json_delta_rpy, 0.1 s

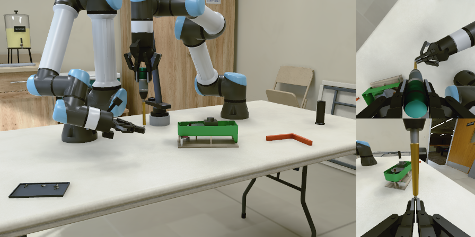R 413 -311 102, 24 92 -30, 97 -26 0, 2. L 418 -287 297, -1 0 -100, -71 -71 0, 33. Camera 1699 -909 452, -84 50 -21, 51 86 0

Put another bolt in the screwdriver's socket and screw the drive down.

{"right": {"grip": 0.00}, "left": {"position": {"x": 0.0, "y": 0.0, "z": -1.4}, "grip": 0.27}}
